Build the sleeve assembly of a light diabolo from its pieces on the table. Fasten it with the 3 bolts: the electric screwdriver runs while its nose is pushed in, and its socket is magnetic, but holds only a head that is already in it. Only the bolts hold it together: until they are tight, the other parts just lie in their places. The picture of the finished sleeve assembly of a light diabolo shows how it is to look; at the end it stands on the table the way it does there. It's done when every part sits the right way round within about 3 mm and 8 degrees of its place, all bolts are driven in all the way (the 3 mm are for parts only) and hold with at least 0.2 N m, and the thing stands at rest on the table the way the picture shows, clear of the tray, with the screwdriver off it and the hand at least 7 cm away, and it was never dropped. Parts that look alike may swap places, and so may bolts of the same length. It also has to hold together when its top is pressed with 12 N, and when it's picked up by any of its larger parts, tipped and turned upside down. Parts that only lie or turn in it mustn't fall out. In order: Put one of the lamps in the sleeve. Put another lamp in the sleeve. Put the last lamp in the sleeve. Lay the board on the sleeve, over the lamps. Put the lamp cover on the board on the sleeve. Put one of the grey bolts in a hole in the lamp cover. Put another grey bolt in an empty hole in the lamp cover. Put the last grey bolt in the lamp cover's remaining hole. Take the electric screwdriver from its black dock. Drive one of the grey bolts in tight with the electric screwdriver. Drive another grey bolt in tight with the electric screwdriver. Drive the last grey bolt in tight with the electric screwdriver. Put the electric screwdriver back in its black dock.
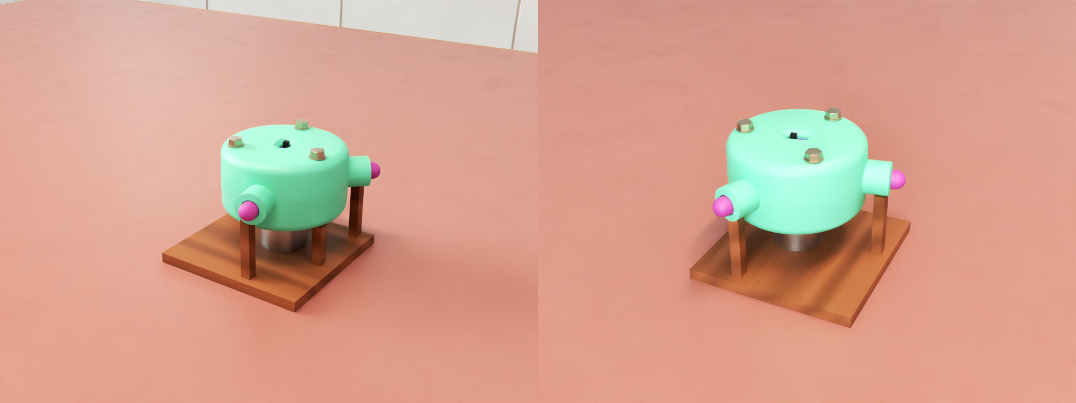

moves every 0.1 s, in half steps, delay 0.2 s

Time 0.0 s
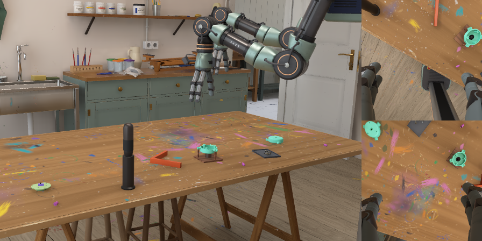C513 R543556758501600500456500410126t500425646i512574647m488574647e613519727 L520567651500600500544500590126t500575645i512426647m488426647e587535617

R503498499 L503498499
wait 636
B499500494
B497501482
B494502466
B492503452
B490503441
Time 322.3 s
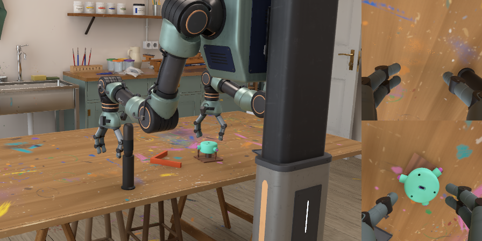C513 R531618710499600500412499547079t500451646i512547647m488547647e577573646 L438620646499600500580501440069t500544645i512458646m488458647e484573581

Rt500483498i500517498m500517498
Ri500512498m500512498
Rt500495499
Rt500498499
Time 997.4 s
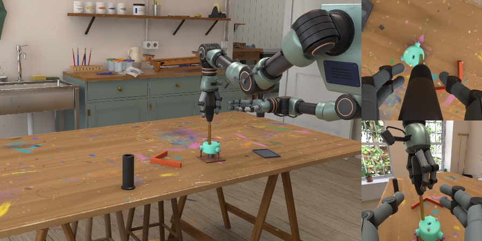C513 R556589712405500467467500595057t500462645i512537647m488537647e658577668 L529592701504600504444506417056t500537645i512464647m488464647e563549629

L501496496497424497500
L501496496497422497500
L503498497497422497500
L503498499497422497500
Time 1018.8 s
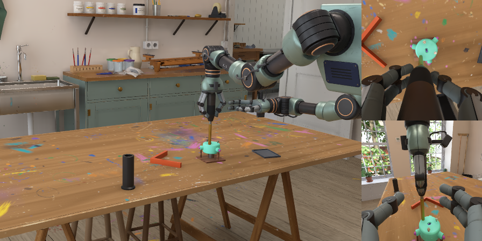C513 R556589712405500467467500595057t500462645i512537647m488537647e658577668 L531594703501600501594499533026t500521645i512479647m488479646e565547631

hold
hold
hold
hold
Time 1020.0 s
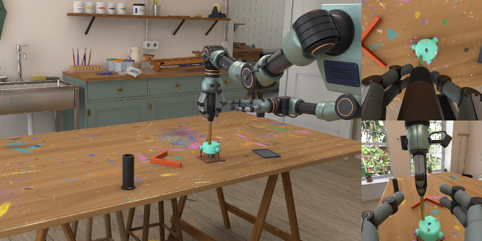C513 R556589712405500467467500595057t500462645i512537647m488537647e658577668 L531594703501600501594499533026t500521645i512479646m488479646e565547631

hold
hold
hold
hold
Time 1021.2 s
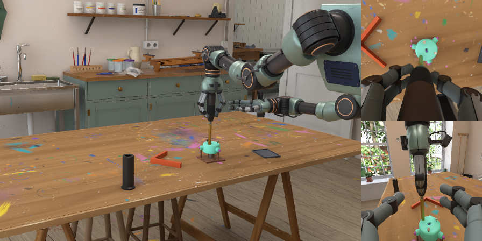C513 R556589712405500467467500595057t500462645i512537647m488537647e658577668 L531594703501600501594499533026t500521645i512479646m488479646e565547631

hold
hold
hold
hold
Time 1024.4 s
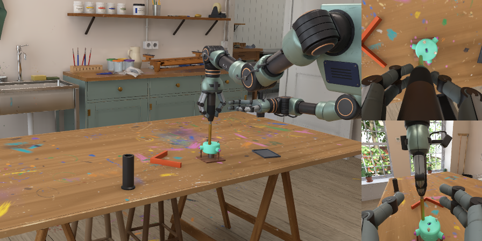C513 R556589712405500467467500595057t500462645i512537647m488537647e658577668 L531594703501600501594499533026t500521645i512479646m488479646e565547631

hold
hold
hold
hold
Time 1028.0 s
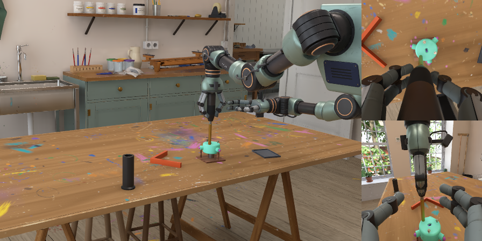C513 R554589711406500467467500594057t500462645i512537647m488537647e657577668 L531594703501600501594499533026t500521645i512479646m488479646e565547631

R459500479
R460498481
R461496486
R468496488
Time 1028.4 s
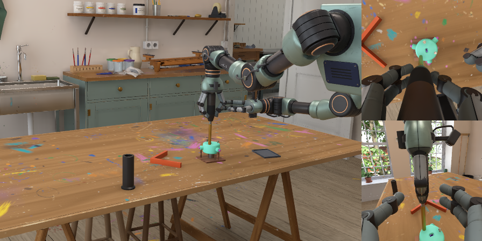C513 R546589708406500467467500594057t500462645i512537647m488537647e652574667 L531594703501600501594499533026t500521645i512479646m488479646e565547631

R474498488
R481500489500500500500
R486500493
hold
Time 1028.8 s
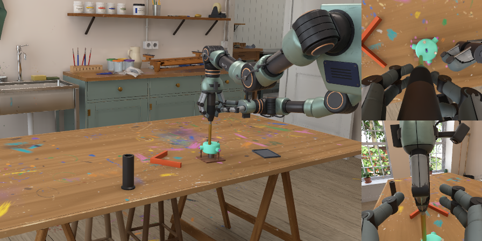C513 R539589706406500467467500594057t500462645i512537647m488537647e647572667 L531594703501600501594499533026t500522645i512479646m488479646e565547631

hold
hold
hold
hold
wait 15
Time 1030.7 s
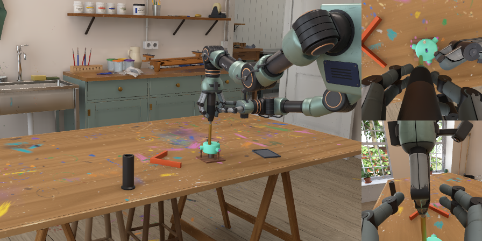C513 R538589705406500467467500594057t500462645i512537647m488537647e646570667 L531594703501600501594499533026t500522645i512479646m488479646e565547631

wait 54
R501496496
R497496497t500504500i500497500m500497500
R493498495
R489496494t500505500i500496500m500496500
R486496491t500504500i500496500m500496500
R484494490t500504499i500496499m500496499
R486496491t500504499i500496499m500496499
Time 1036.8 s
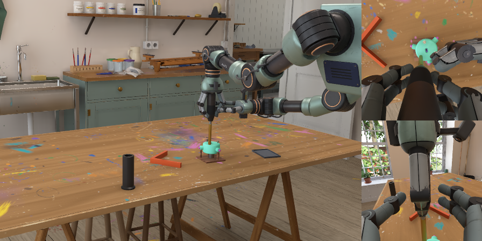C513 R537589705406500467467500594051t500466646i512534647m488534647e645570667 L531594703501600501594499533026t500521645i512479646m488479646e565547631

R488498493t500504500i500496500m500496500
R489498494t500503500i500497500m500497500
R493496495t500498501i500500501m500500501
R497498497
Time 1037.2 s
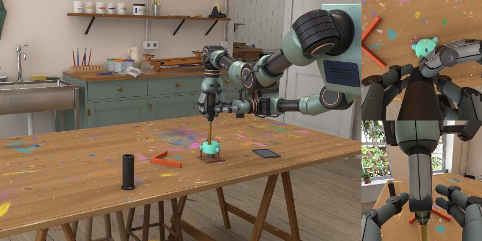C513 R533589704406500467467500594041t500471645i512529646m488530646e643568668 L531594703501600501594499533026t500522645i512479646m488479646e565547631

hold
Rt500499500i500501500
hold
Rt500503499i500498499m500498499
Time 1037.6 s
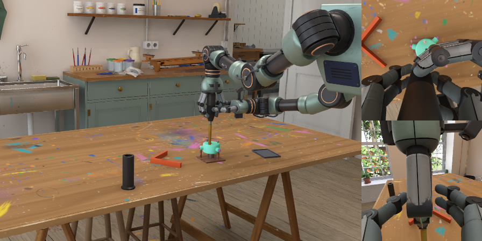C513 R532589703406500467467500594043t500469646i512530647m488530647e642567668 L531594703501600501594499533026t500522645i512479646m488479646e565547631

Rt500505499i500496499m500496499
Rt500505499
Ri500497500m500497500
Rt500503500i500497500m500498500
Rm500498500
Rt500503500i500498500m500498500
Ri500498500m500497500
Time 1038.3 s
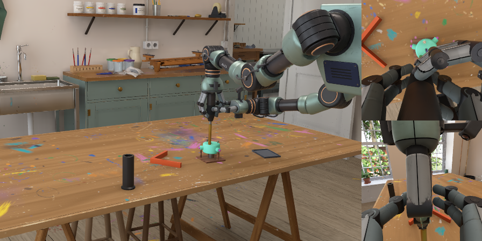C513 R532589703406500467467500594033t500475645i512525646m488525646e642567668 L531594703501600501594499533026t500522645i512479646m488479646e565547631

Rt500503500i500497500
hold
Rt500504499m500497500
Ri500497500
hold
hold
Ri500497499m500497499
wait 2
Rt500504499
Lm500501500
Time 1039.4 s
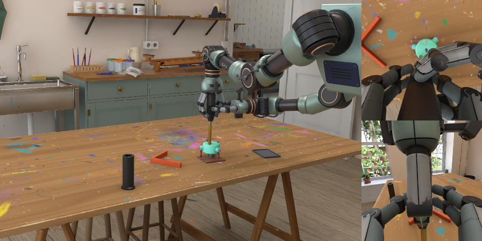C513 R532589703406500467467500594030t500476645i512523646m488523646e642567668 L531594703501600501594499533026t500521645i512479646m488478646e565547631

hold
hold
Lm500502500
hold
hold
hold
hold
hold
hold
hold
hold
hold
hold
hold
hold
hold
hold
hold
hold
hold
hold
hold
hold
hold
hold
hold
hold
hold
Lm500502499
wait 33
Rt500509497i500493498m500494498 Lt500492498i500507498m500505499
Rt500515495i500488497m500489497 Lt500486495i500512496m500510497
Rt500518494i500486496m500487496 Lt500483494i500514495m500512496
Rm500487496 Li500515495m500513496
Rm500487496
hold
L501500498t500483493
R501498496 L503502499
R501500496 L503506499
R501502496 L503510499
R501502496 L503514499
R501502496i500486495 L503516497t500484494
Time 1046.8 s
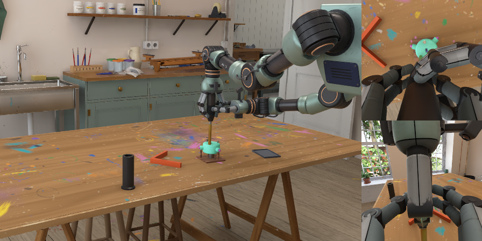C513 R532589703405500467467500595028t500477645i512522646m488522646e642567668 L531595703501600501594499533023t500520645i512480646m488480646e565547631

Rm500485495 L503516497
Ri500484495 L503516497
R500500500
L501516496498500499500
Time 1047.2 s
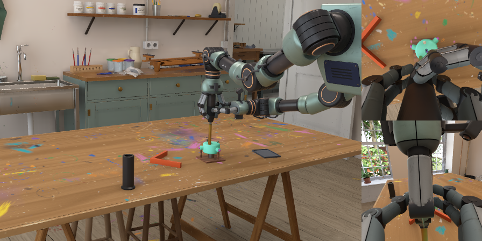C513 R532590703406500467467500594028t500478645i512523646m488523647e642566668 L531595703500600502594499533023t500520645i512480646m488480646e565547631

hold
hold
hold
hold
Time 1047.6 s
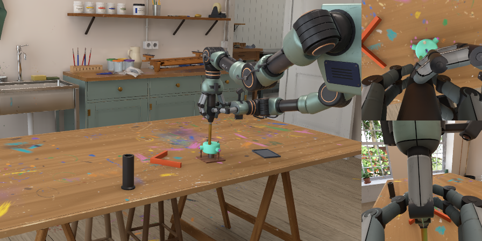C513 R532590703406500467467500594028t500478645i512523646m488523646e641566669 L531595703500600501594500533023t500520645i512480646m488480646e565547631

L501512496
R500498500 L501506496
R500496500 L501502496
R501494498i500485495 L501496496
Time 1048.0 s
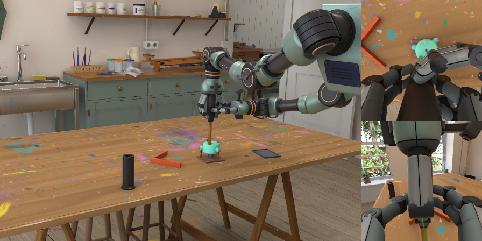C513 R532590703406500467467500594028t500478645i512523646m488523646e641566669 L531595703500600501594500533023t500520645i512480646m488480646e565547631

R503494497 L502494494
R503496497 L502494494
R503498497
R503498497500500500500 L501496496
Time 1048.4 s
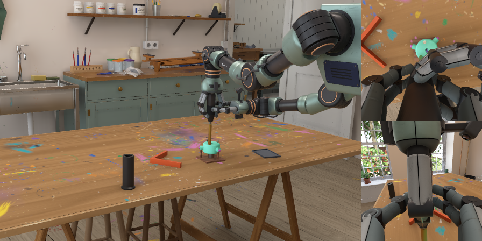C513 R532589703406500467467500594028t500478645i512523646m488523646e642567668 L531595703500600501594499533023t500520645i512480646m488480646e565547631

hold
hold
hold
hold
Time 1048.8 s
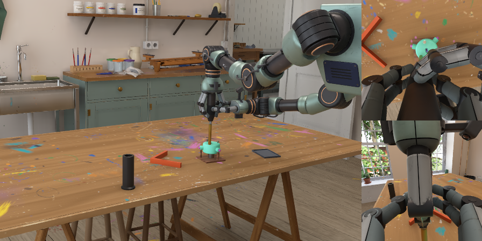C513 R532589703406500467467500594028t500478645i512523646m488523646e642567668 L531594703500600501594499533023t500520645i512480646m488480646e565547631

hold
hold
hold
hold
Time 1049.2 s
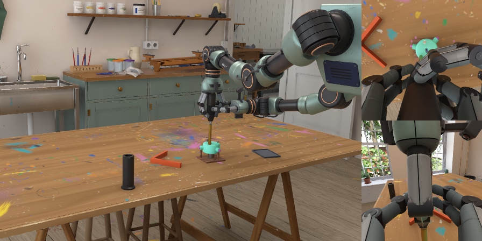C513 R532589703406500467467500594028t500478645i512523646m488523646e642567668 L531594703500600501594499533023t500520645i512480646m488480646e565547631

hold
hold
Rt500513496i500488496m500489497 Lt500487495i500511496m500509497
Rt500510497i500490497m500491497 Lt500489496i500509497m500507498
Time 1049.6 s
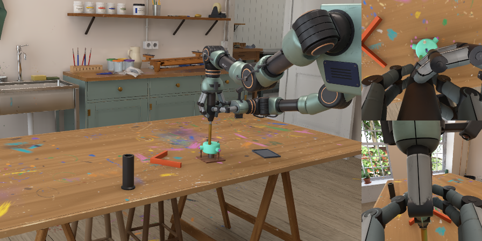C513 R532589703406500467467500594028t500478645i512523646m488523646e642567668 L531594703500600501594499533023t500520645i512480646m488480646e565547631

Rt500508498i500492498m500492498 Lt500491498i500508498m500506499
Rt500507498m500493498 Lt500493498i500507498m500505499
Rt500506498i500493498m500494498 Lt500493498i500506498m500504499
Ri500494498 Lt500494498
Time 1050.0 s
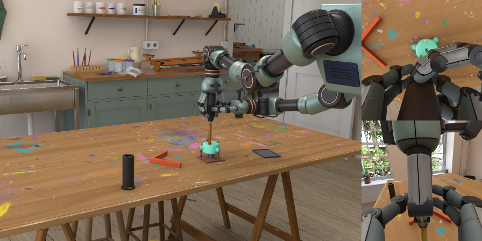C513 R532589703406500467467500594029t500477645i512523646m488523646e642567668 L531594703500600501594499533024t500520645i512480646m488480646e565547631

Rt500505499m500495499
Ri500495498 Lt500495498i500505498m500503499
Rm500496499
hold
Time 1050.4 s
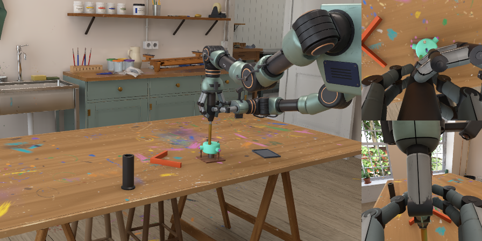C513 R532589703406500467467500594029t500476645i512523646m488523646e642567668 L531594703500600501594499533024t500521645i512480646m488479647e565547631

Li500505499
Rt500505499
hold
hold
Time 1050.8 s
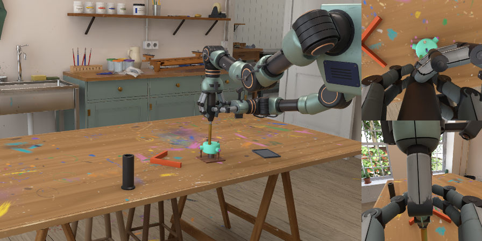C513 R532589703406500467467500594030t500476645i512523646m488523647e642567668 L531594703500600501594499533025t500521645i512479646m488479647e565547631

Ri500495499
hold
hold
hold
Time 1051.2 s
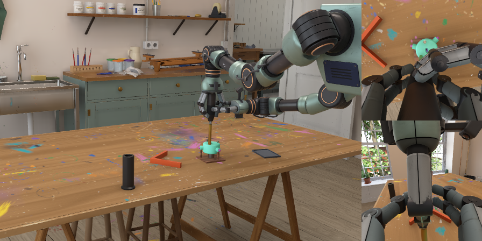C513 R532589703406500467467500594030t500476646i512523646m488523647e642567668 L531594703500600501594500533025t500521645i512479646m488479647e565547631

hold
Lt500495499
hold
hold
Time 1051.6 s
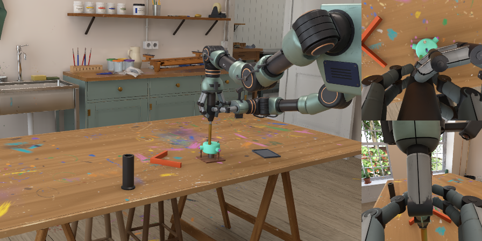C513 R532589703406500467467500594030t500476646i512523646m488523647e642567668 L531594703500600501594499533025t500521645i512479646m488479647e565547631

hold
hold
hold
hold
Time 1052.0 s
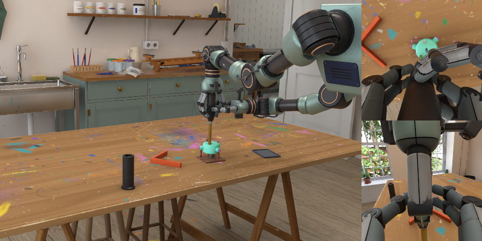C513 R532589703406500467467500594030t500476646i512523646m488523647e642567668 L531594703500600501594499533025t500521646i512479646m488479647e565547631

hold
hold
hold
hold
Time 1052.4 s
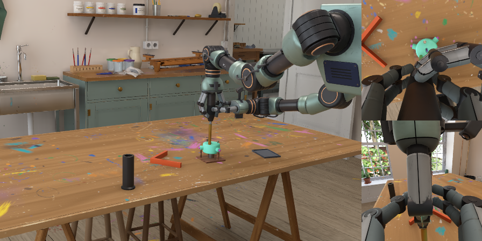C513 R532589703406500467467500594030t500476646i512523646m488523647e642567668 L531594703500600501594499533025t500521646i512479646m488479647e565547631

hold
hold
hold
hold
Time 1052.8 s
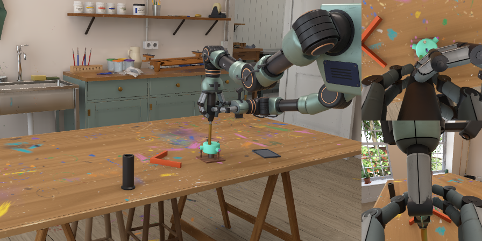C513 R532589703406500467467500594030t500476646i512523646m488523647e642567668 L531594703500600501594499533025t500521646i512479646m488479647e565547631

hold
hold
hold
hold
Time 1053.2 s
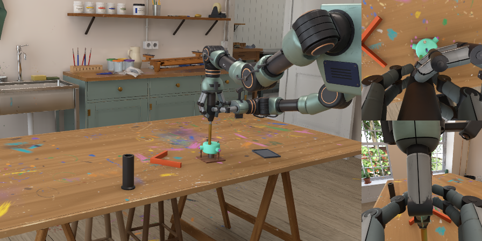C513 R532589703406500467467500594030t500476646i512523646m488523647e642567668 L531594703500600501594499533025t500521646i512479646m488479647e565547631

hold
hold
hold
Lt500495498
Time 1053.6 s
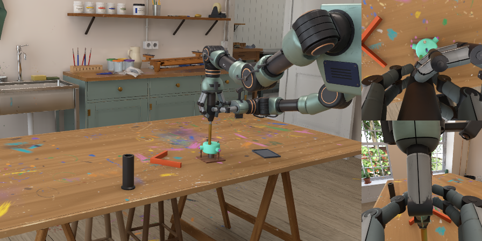C513 R532589703406500467467500594030t500476646i512523646m488523647e642567668 L531594703500600501594499533025t500521646i512479646m488479647e565547631

hold
hold
Li500504499
hold
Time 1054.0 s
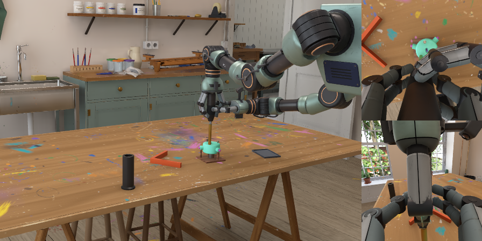C513 R532589703406500467467500594030t500476646i512523646m488523647e642567668 L531594703500600501594499533025t500521645i512479646m488479647e565547631

hold
hold
hold
hold
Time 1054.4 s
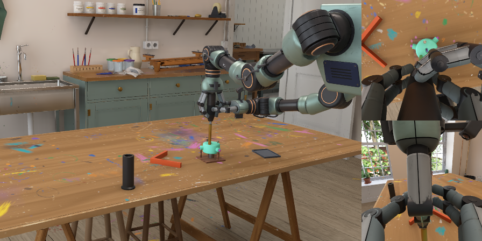C513 R532589703406500467467500594030t500476646i512523646m488523647e642567668 L531594703500600501594500533025t500521645i512479646m488479647e565547631

hold
hold
hold
hold
